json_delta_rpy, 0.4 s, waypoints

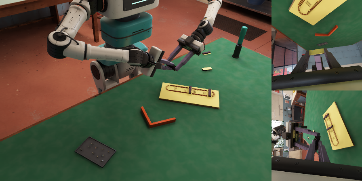R 400 -11 195, 1 86 -51, 0 -51 -86, 12. L 400 5 194, 0 -86 -51, 100 0 0, 58. Base. Camera 1063 -785 854, -59 50 -63, 63 77 1

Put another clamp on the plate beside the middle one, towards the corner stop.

{"right": {"position": {"x": 0.0, "y": -0.3, "z": -0.3}, "grip": 0.00}, "left": {"position": {"x": 0.1, "y": -0.2, "z": 1.1}, "grip": 0.63}}
